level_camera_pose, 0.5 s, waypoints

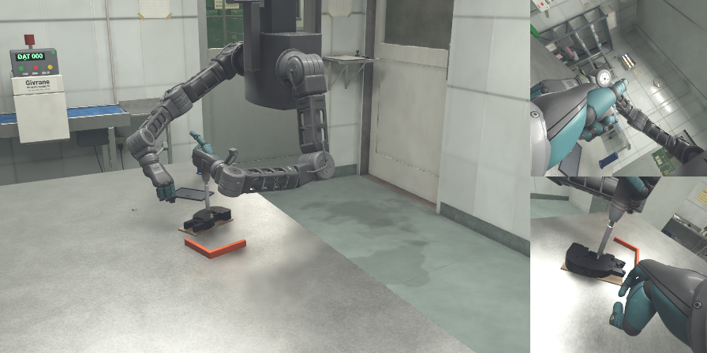R -326 636 1740, 11 99 7, 56 0 -83, 4, tips 18 33 106, 18 61 108, 6 43 74, -10 40 66. L -185 441 1759, 11 -22 97, 99 9 -9, 0, tips 67 -94 79, 21 -34 70, 5 -30 60, -11 -29 56. Base. Camera 700, 0 30 95, 100 1 0
R419659685511599507556500417004t500500500i500500500m500500500r500500500 L454610690511478597599509491000t500500500i500500500m500500500r500500500 B500500500

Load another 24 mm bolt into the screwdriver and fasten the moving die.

Rr500501499 L454613690511479597599509491000t498499500i501498497m500497497r500498497
